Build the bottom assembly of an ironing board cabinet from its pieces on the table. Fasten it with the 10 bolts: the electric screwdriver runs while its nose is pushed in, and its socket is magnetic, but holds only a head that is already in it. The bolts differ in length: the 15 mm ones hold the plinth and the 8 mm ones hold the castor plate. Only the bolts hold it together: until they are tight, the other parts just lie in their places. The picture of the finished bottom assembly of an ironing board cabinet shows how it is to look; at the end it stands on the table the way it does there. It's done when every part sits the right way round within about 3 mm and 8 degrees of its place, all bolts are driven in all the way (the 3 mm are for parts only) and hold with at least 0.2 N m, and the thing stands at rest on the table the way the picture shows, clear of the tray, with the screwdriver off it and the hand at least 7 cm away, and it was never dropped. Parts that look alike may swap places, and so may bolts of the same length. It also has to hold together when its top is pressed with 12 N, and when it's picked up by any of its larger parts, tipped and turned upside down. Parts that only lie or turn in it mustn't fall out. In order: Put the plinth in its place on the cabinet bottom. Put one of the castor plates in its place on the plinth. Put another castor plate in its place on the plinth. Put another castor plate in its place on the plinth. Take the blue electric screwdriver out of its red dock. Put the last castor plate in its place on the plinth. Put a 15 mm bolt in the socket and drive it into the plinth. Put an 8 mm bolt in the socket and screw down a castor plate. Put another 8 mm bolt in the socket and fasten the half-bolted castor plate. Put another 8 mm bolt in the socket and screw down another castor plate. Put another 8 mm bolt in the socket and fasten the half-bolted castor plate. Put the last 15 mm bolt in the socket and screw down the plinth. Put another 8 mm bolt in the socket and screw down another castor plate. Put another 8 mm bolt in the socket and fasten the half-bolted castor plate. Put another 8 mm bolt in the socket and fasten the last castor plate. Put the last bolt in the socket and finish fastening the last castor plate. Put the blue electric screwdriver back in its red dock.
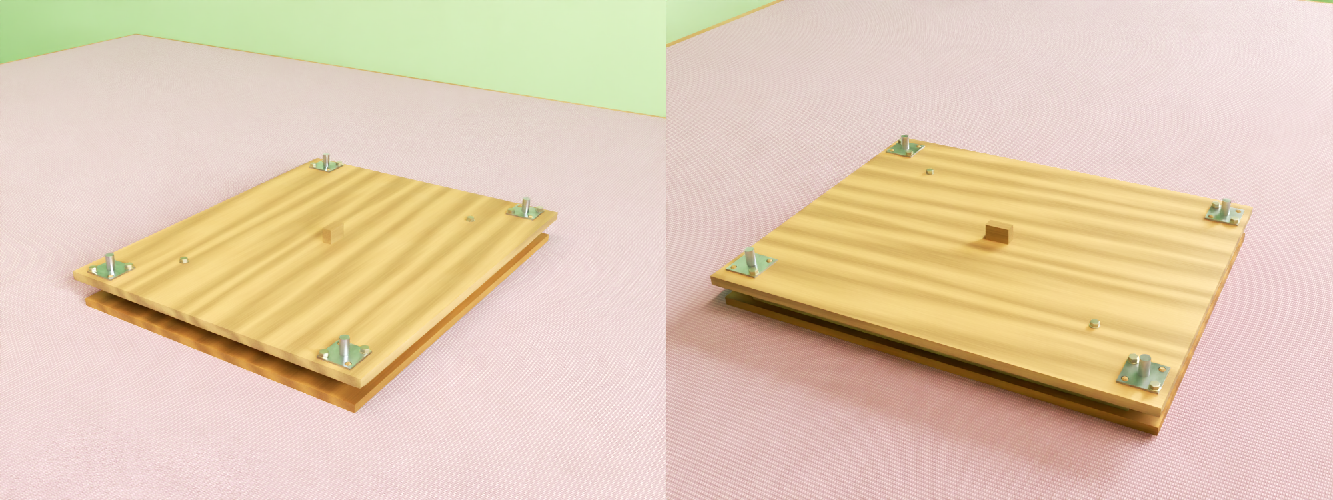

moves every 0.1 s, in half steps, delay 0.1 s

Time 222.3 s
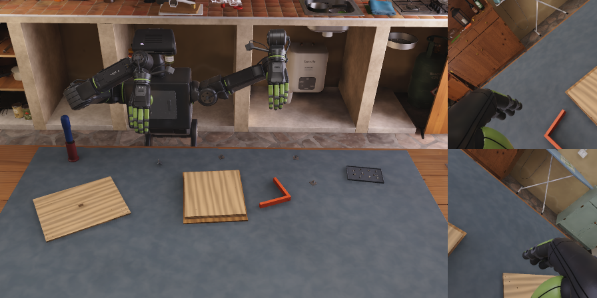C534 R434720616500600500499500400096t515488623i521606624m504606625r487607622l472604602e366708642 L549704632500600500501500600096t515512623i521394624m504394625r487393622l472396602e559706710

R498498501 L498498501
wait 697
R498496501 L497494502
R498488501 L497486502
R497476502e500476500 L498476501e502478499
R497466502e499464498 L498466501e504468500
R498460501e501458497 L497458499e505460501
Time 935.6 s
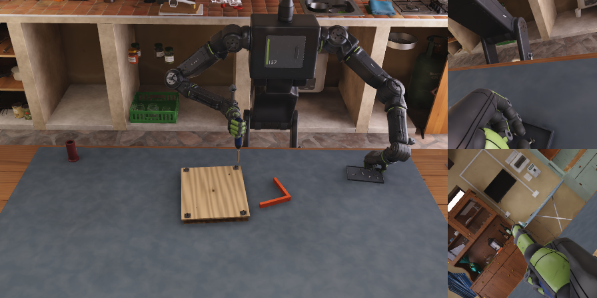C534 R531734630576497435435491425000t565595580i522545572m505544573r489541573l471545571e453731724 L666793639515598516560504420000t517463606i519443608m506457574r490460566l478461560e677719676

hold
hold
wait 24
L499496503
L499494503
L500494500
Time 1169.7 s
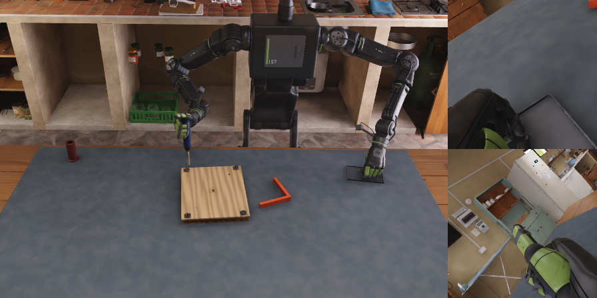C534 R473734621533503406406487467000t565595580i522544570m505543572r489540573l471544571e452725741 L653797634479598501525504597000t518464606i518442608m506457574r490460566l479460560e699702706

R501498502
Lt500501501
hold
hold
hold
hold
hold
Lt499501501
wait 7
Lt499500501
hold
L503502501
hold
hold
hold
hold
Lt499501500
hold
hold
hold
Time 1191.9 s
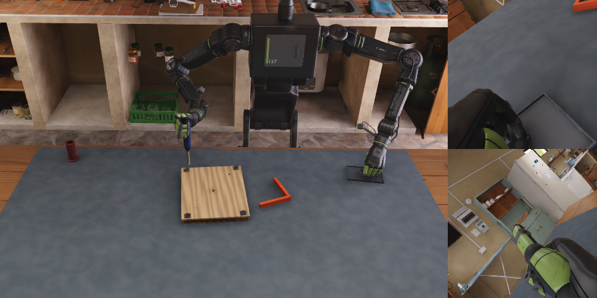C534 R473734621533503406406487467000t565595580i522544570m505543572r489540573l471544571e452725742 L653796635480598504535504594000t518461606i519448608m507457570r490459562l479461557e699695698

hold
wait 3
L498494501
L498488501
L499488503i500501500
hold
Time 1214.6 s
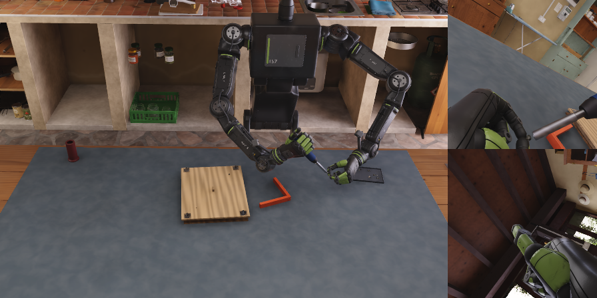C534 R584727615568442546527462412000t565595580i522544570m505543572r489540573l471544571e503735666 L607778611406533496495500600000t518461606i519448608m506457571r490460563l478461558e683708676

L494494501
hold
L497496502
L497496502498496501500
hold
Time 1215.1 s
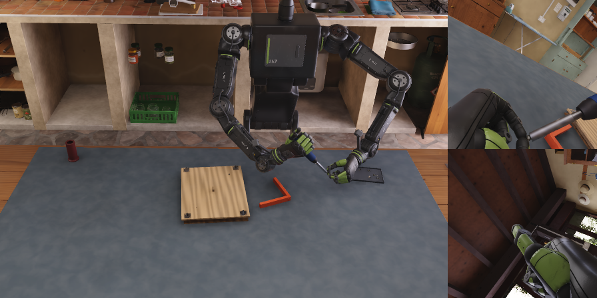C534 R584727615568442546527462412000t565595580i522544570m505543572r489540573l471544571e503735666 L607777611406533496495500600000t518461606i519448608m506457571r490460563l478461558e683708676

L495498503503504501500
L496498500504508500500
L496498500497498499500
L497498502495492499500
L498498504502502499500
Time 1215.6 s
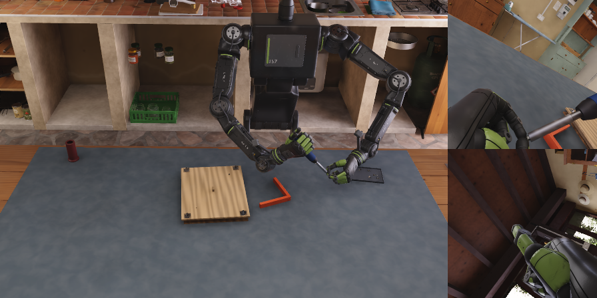C534 R584727615568442545527462411000t565595580i522544570m505543572r489540573l471544571e503735666 L606777611405532494494501600000t517461606i519448608m506457571r490460563l478461558e683709677

L496498500507510500500
L496498500500500500500
L497500502492490498500
L498498504495494499500
L497498502503504501500
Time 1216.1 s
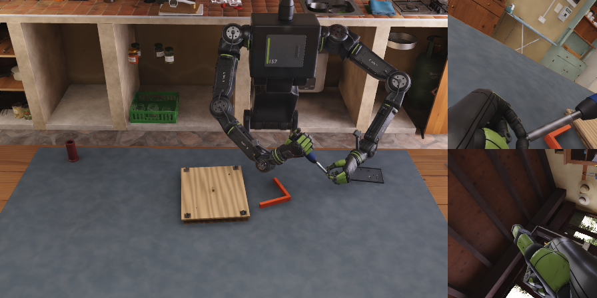C534 R584727615568442546527462411000t565595580i522544570m505543572r489540573l471544571e503735666 L605778611406533493493502600000t518461606i519448608m506457571r490460563l478461558e683710677

L498496501508510502500
L498496501510512501500
L500496500509510499500
L501496502
L500494504495494499500
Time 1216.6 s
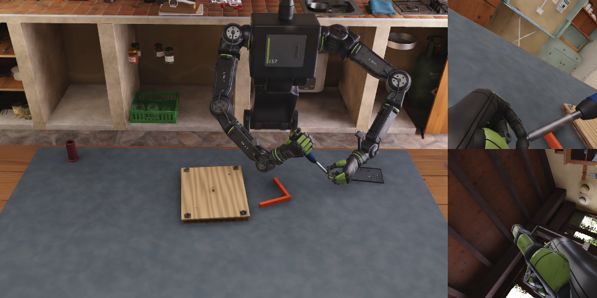C534 R584727615568442546527462412000t565595580i522544570m505543572r489540573l471544571e503735666 L606777611405532503501495600000t518461606i519448608m506457571r490460563l478461558e682706673

L499494505487486498500
L500496504486482499500
L500496504488486500500
L499496503500500500500
L498496501509512499500
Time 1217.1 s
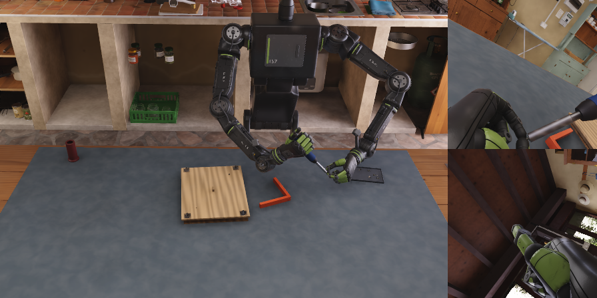C534 R584727616568442546527462412000t565595580i522544570m505543572r489540573l471544571e503735666 L606777612406532490491503600000t518461606i519448608m506457571r490460563l478461558e684710679

L500496500512516500500
L500496500510512501500
L499496503500500500500
L499496505493492500500
L500498504
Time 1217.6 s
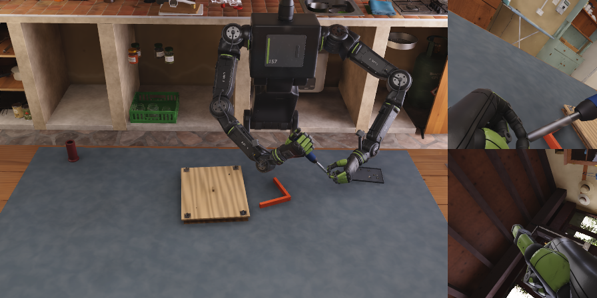C534 R584727615568442546527462412000t565595580i522544570m505543572r489540573l471544571e503735666 L606777611405532498498498600000t518461606i519448608m506457571r490460563l478461558e684708677

L498500501
L497504499
L500506500
L501504502
L502504503
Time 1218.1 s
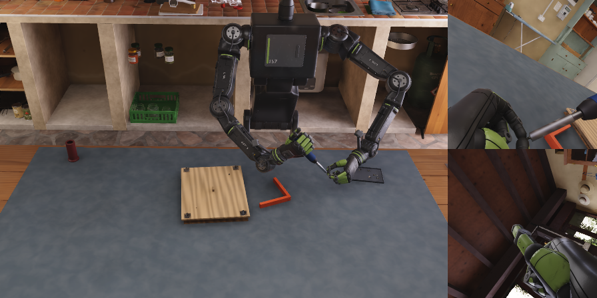C534 R584727615568442546527462412000t565595580i522544570m505543572r489540573l471544571e503735666 L607778611405532497496499600000t518461606i519448608m506457571r490460563l478461558e683709677

L501504502
L501502502
hold
hold
hold
hold
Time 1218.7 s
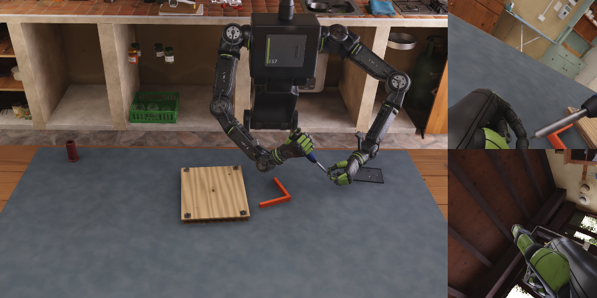C534 R584727615568442546527462412000t565595580i522544570m505543572r489540573l471544571e503735666 L607779611405532497496499600000t518460606i519448608m506457571r490460563l478461558e683710676

hold
hold
hold
hold
hold
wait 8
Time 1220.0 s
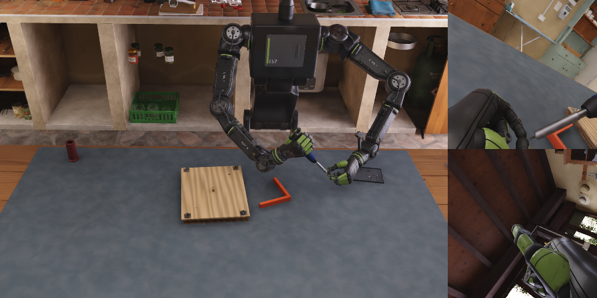C534 R584727615568442546527462412000t565595580i522544570m505543572r489540573l471544571e503735666 L607779611405532497496499600000t518460606i519448608m506457571r490460563l478461558e683710676

hold
hold
hold
hold
hold
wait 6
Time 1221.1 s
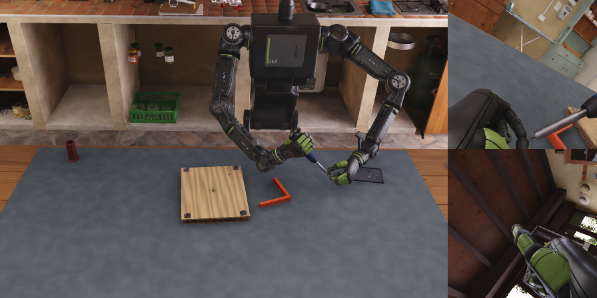C534 R584727615568442546527462412000t565595580i522544570m505543572r489540573l471544571e503735666 L607779611405532497496499600000t518460606i519448608m506457571r490460563l478461558e683710676

hold
hold
hold
hold
hold
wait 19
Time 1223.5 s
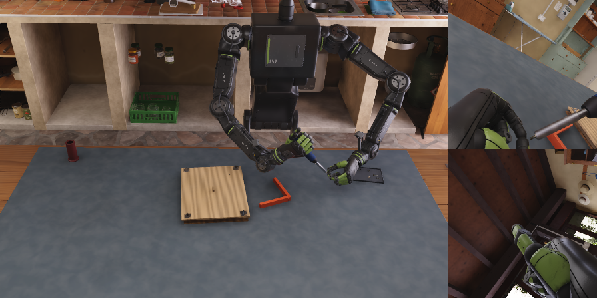C534 R584727615568442546527462412000t565595580i522544570m505543572r489540573l471544571e503735666 L607779611405532497496499600000t518460606i519448608m506457571r490460563l478461558e683710676

hold
hold
hold
hold
hold
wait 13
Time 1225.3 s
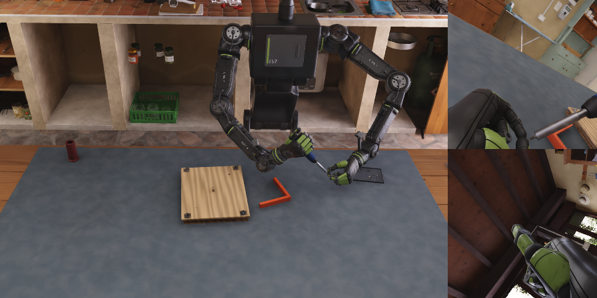C534 R584727615568442546527462412000t565595580i522544570m505543572r489540573l471544571e503735666 L607779611405532497496499600000t518460606i519448608m506457571r490460563l478461558e683710676

hold
hold
hold
hold
hold
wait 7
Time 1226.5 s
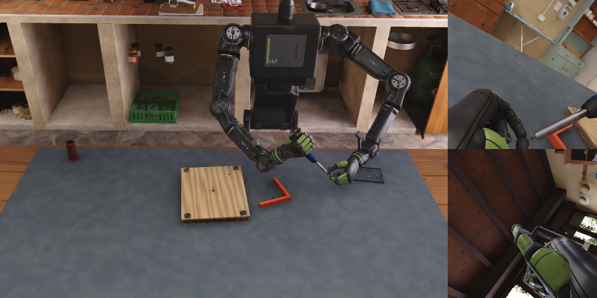C534 R584727615568442546527462412000t565595580i522544570m505543572r489540573l471544571e503735666 L607779611405532497496499600000t518460606i519448608m506457571r490460563l478461558e683710676

hold
hold
hold
hold
hold
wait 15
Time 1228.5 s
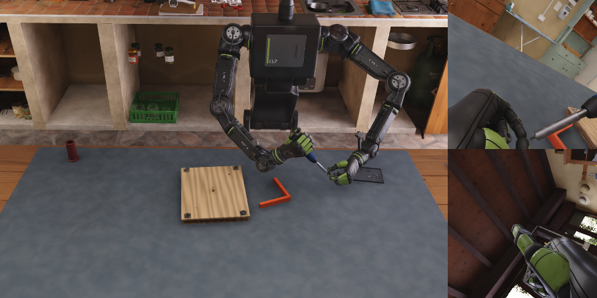C534 R584727615568442546527462412000t565595580i522544570m505543572r489540573l471544571e503735666 L607779611405532497496499600000t518460606i519448608m506457571r490460563l478461558e683710676

hold
hold
hold
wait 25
Ri500500496
hold
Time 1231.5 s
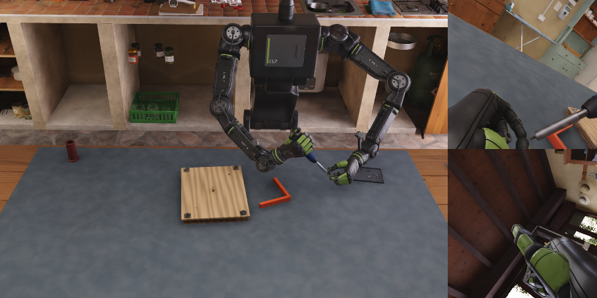C534 R584727615568442546527462412000t565595580i522544570m505543572r489540573l471544571e503735666 L607779611405532497496499600000t518460606i519448608m506457571r490460563l478461558e683710676

Rm500500495
hold
hold
hold
hold
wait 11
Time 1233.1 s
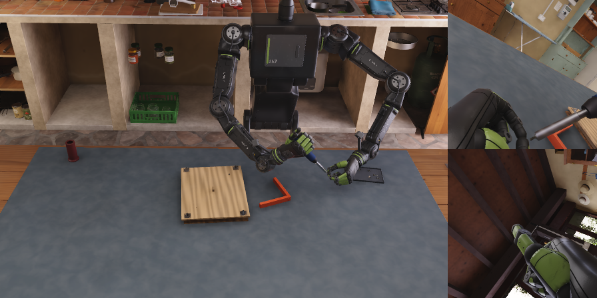C534 R584727615568442546527462412000t565595580i522544570m505543572r489540573l471544571e503735666 L607779611405532497496499600000t518460606i519448608m506457571r490460563l478461558e683710676

hold
hold
hold
hold
hold
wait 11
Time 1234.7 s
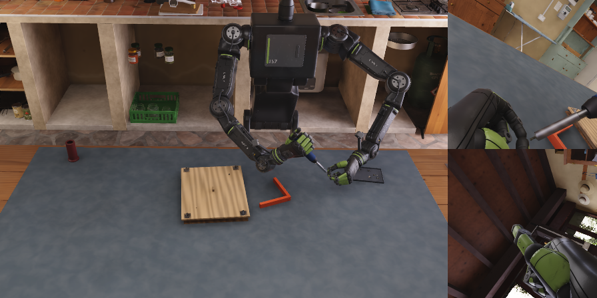C534 R584727615568442546527462412000t565595580i522544569m505543572r489540573l471544571e503735666 L607779611405532497496499600000t518460606i519448608m506457571r490460563l478461558e683710676

hold
hold
hold
hold
hold
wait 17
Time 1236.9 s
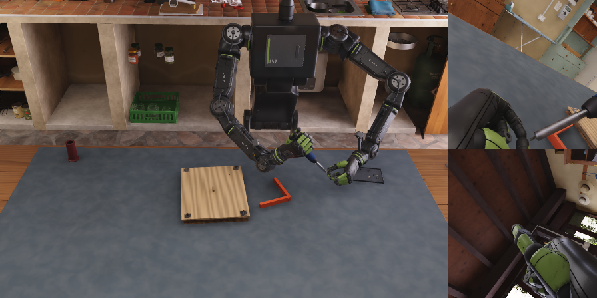C534 R584727615568442546527462412000t565595580i522544569m505543572r489540573l471544571e503735666 L607779611405532497496499600000t518460606i519448608m506457571r490460563l478461558e683710676

hold
hold
hold
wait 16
R495492503
R487488506
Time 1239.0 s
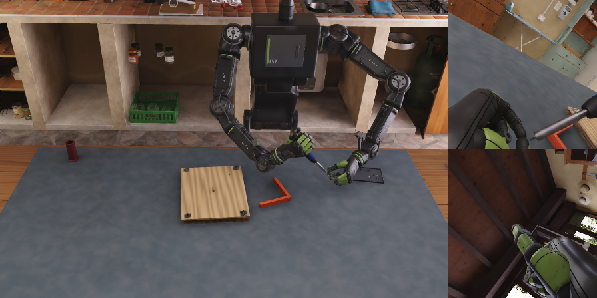C534 R584727615568442546527462412000t565595580i522544569m505543572r489540573l471544571e503735666 L607779611405532497496499600000t518460606i519448608m506457571r490460563l478461558e683710676

R478486506501504502500
R466486509502510503500 L497496502499498498500
R453484512503516505500
R439486516507522507500 L498498504500500500500
R430488519511528510500
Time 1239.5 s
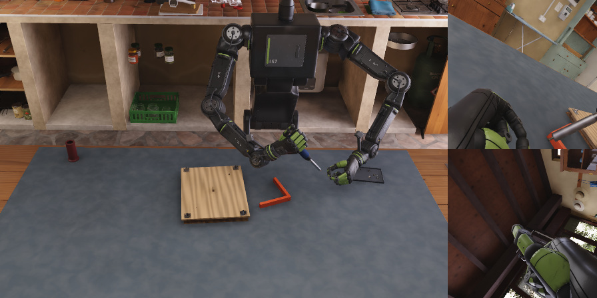C534 R576724617573443538521466408000t565595580i522544569m505543572r489540573l471544571e487735673 L607779611406533496495500600000t518460606i519448608m506457571r490460563l478461558e683710677

R426490522511532510500
R425488520509534511500
R427488519510532513500
R427490519512532512500e432488569
R428492516511534510500
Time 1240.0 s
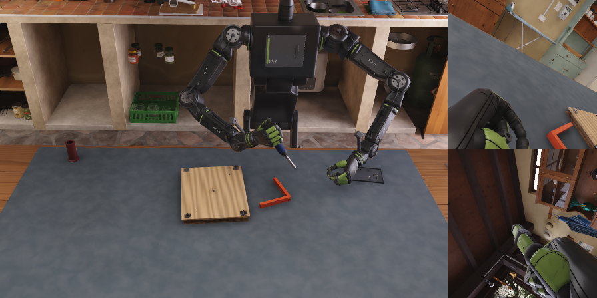C534 R557722621586450508495477403000t565595580i522544569m505543572r489540573l471544571e465734692 L607779611405532496496499600000t518460606i519448608m506457571r490460563l478461558e683710677

R427492512509534511500
R426492510510532513500
R426494510512532512500
R428494509511534510500 Lt500501500m500500501r500500501
R429494506511534510500 L497498502i500498499m500500502l501500501
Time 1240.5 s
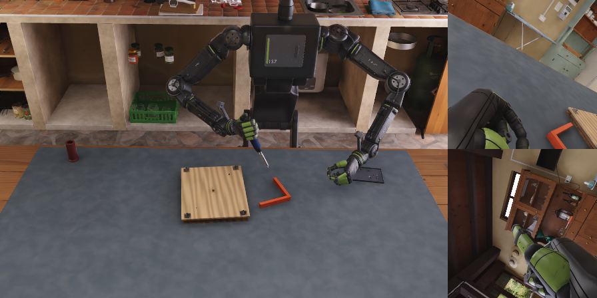C534 R537721622589461475467485407000t565595580i522544569m505543572r489540573l471544571e454730712 L607779611406532496496499600000t518460606i519448608m506457571r490460563l478461558e683710677

R427496503512534512500 L485496502497502499500t500502501i500496500m500500502r500500502
R424496502512534512500i500500496e476474550 L469494503496504498500t500502500i499495500m500500502r500500502l500500502
R424496502511534510500 L450488502496506498500t500502500
R423496500509534511500 L431480502495508496500
R422498499510534513500 L416476504492510495500m500499501
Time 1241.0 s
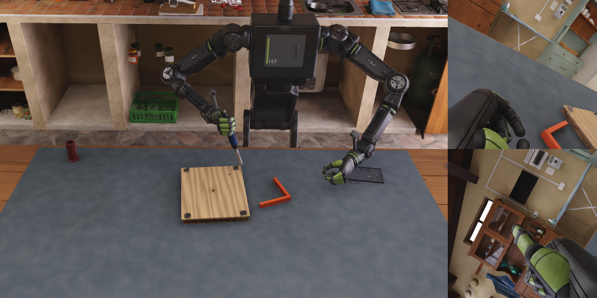C534 R517722622580474445442489420000t565595580i522544569m505543572r489540573l471544571e448723725 L599777612406534498499502600000t518463606i518443608m506457574r490460566l479461560e680712675

R421500497512534512500 L406472504492510495500e473516479
R419500498512534512500 L401470502492510495500
R417502495512536512500 L400468500490512495500
R416504493510536513500e481460500 L401470502490512495500
R418508492510534513500 L402468504492510495500
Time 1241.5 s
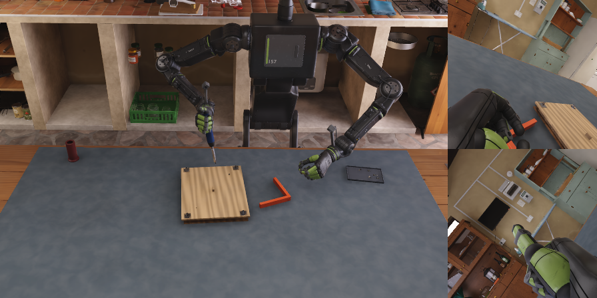C534 R494723620561489422421489440000t565595580i522544569m505543572r489540573l471544571e442712729 L573770612408538505510510599000t518464606i518442608m506456575r490460566l478461560e671718670

R422514491511532510500 L404470505492510495500e451542493
R429522492511530510500 L410472506491510496500e447530483
R439528493508528509500 L411472503491510496500
R450534495507522507500 L411474503492510495500
R466534498506516506500 L415472498491510494500
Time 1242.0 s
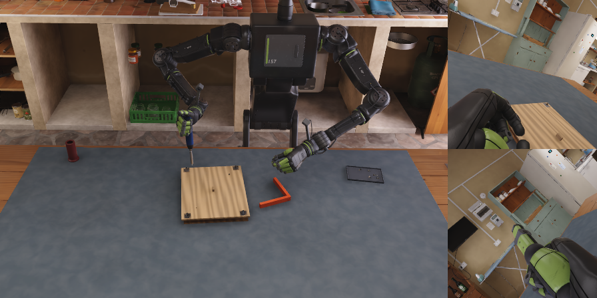C534 R475729617541501409410485460000t565595580i522544569m505543572r489540573l471544571e441710729 L549764614410542511519515597000t518464606i518442608m506456575r490460566l478461560e660724665

R480528498505510504500 L428476502492508495500
R491518501502506503500 L445480503495506496500
R499510503 L467486504496504498500
R502504503503502501500 L480490503
L494494501
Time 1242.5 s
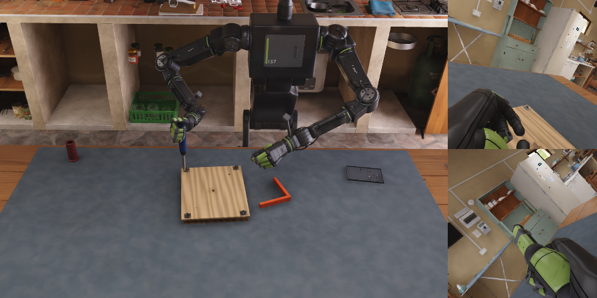C534 R469737616532504405407483467000t565595580i522544569m505543572r489540573l471544571e444715730 L531759614412546515527520594000t518464606i518442608m506456575r490460566l478461560e645715653

hold
hold
hold
hold
hold
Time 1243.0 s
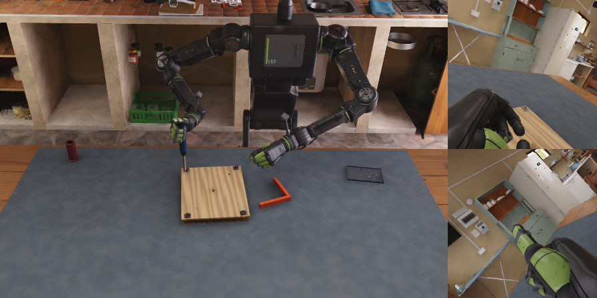C534 R469737616532505405407484468000t565595580i522544569m505543572r489540573l471544571e444715730 L530758614412546515527520594000t518464606i518442608m506456575r490460566l478461560e645714652

hold
hold
hold
hold
hold
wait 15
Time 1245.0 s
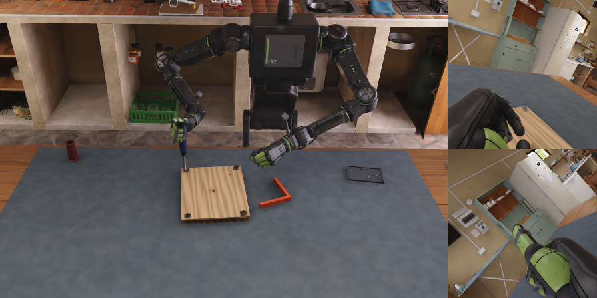C534 R469737616532505405407484468000t565595580i522544569m505543572r489540573l471544571e444715730 L530758614412546515527520594000t518464606i518442608m506456575r490460566l478461560e645714652

hold
hold
hold
hold
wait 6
R502498503
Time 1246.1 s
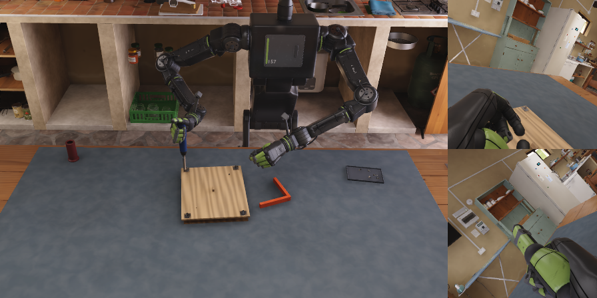C534 R469737616532505405407484468000t565595580i522544569m505543572r489540573l471544571e444715730 L530758614412546515527520594000t518464606i518442608m506456575r490460566l478461560e645714652

R500500504
R498502504
R498500504
R499500503
hold
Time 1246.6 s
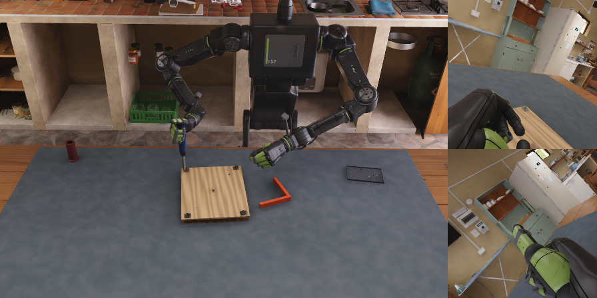C534 R469738617532505405407484468000t565595580i522544569m505543572r489540573l471544571e444715730 L530758614412546515527520594000t518464606i518442608m506456575r490460566l478461560e645714652

R501498502
R502498503
R502500503
hold
hold
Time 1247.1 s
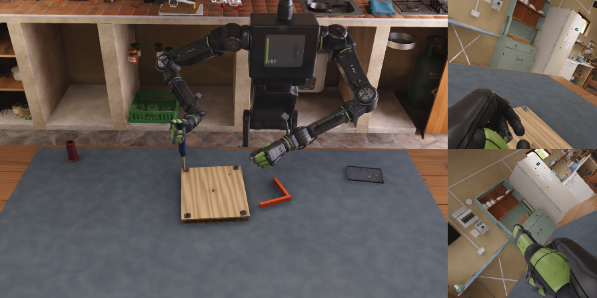C534 R468739617532505405407484468000t565595580i522544569m505543572r489540573l471544571e444715730 L530758614412546515527520594000t518464606i518442608m506456575r490460566l478461560e645714652

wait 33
R502498503 L505500501
L510502501500502500500
R503498501 L516504500499504498500
R503498501 L524506502499508498500
L533510504500512496500
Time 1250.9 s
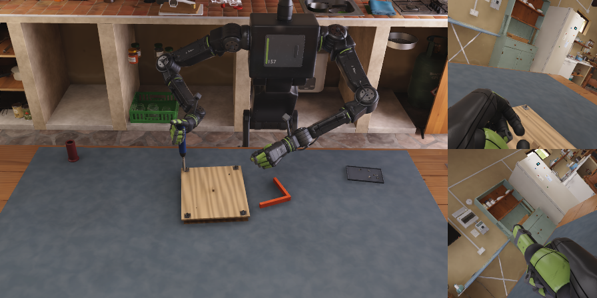C534 R469739617532505405407484468000t565595580i522544569m505543572r489540573l471544571e444716730 L532759614413547517529520593000t518464606i518442608m506456575r490460566l478461560e648719655

R502498503 L542512503499516494500e519578566
R502498503 L556514508496524490500e516574568
L572518515494534487500
R501500502 L583518517492542484500
L591516519491548482500
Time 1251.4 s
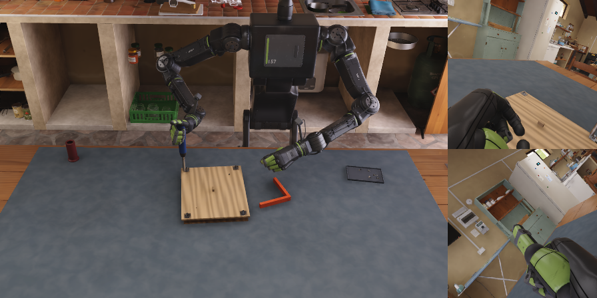C534 R469739617532505405407484468000t565595580i522544569m505543572r489540573l471544571e444716731 L547764616424555534551519584000t518464606i518442608m506456575r490460566l478461560e654732669

R503504501 L592518521490552483500
R503506501 L590518520488552484500
R502508503 L589518523488552484500
R500510504 L592518524486552485500e510470478
R500510504 L592518524484552486500
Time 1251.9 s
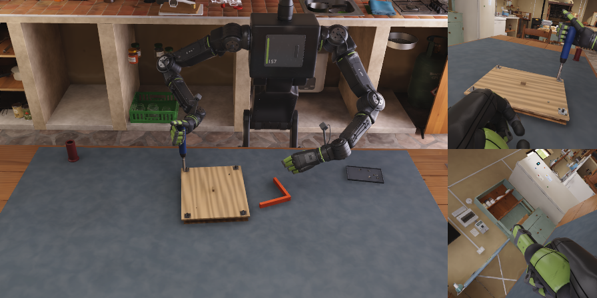C534 R469740617532505405407483467000t565595580i522544569m505543572r489540573l471544571e444716730 L573771622455570556586516549000t518464606i518442608m506456575r490460566l478461560e658726666

R502510503m500500495 L590518525483550487500
L588520526482550490500
R499508503 L588522526480552491500
R499508503 L587520524480552494500
L588520526479552496500e517478497
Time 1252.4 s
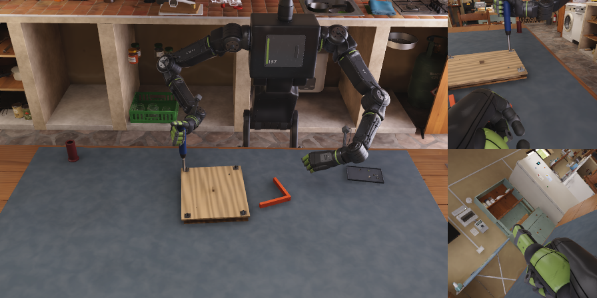C534 R469740616532506405407483467000t565595580i522544569m505543572r489540573l471544571e444717730 L599777629489583555599512503000t518464606i518442608m506456575r490460566l478461560e660722664

L590520529479552496500
R500508504 L592520528478550499500e529478506
L593522530480550503500
L595522529480550505500
Ri500500496 L593522530481550507500
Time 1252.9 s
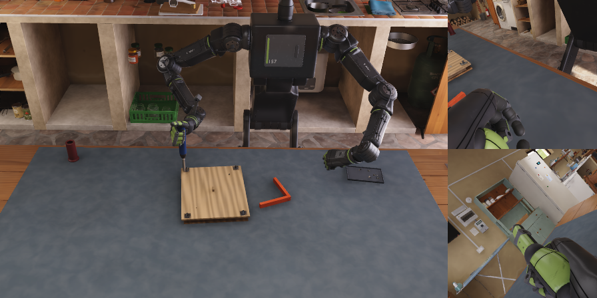C534 R469741616532506405407483467000t565595580i522544569m505543572r489540573l471544571e445717730 L625784635510592538589508455000t518464606i518442608m506456575r490460566l478461560e669717667

R499508503 L590522529481548507500
L579522526484544508500e531486521
L565522521488536507500
L546520514491526505500
L532518511495518503500
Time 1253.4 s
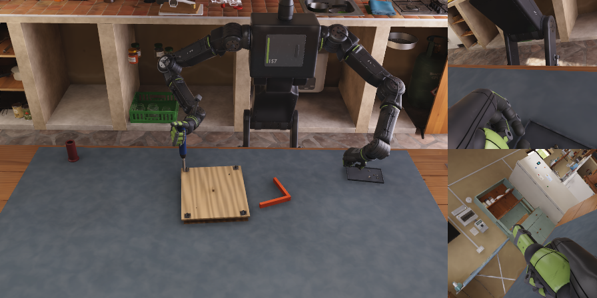C534 R469741616532506405407483467000t565595580i522544569m505543572r489540573l471544571e445717730 L646790641514597518564505424000t518464606i518442608m506456575r490460566l478461560e677715673

L518512506496510500500
R499508503 L507506503
L499502503500500500500
L498500501
hold
